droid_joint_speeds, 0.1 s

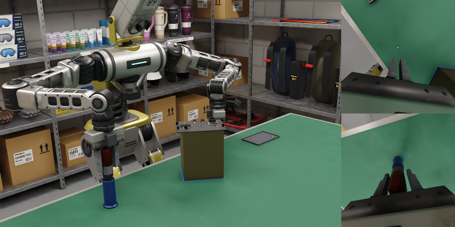R joints 72 75 -76 112 -95 89 -142, 387 -350 900, 0 0 -100, 3 100 0, 46. L joints 52 63 -71 129 -113 89 112, 320 229 825, 0 0 -100, 75 -66 0, 8. Torso joints 385. Base. Camera 1395 -954 1420, -72 62 -30, 66 75 -4

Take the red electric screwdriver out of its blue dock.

[-0.01, 0.00, 0.00, -0.01, -0.01, -0.01, -0.01, 0.95, 0.00, 0.00, 0.00, 0.00, 0.00, 0.00, 0.00, 0.92, 0.000, 0.000, 0.000, 0.00]
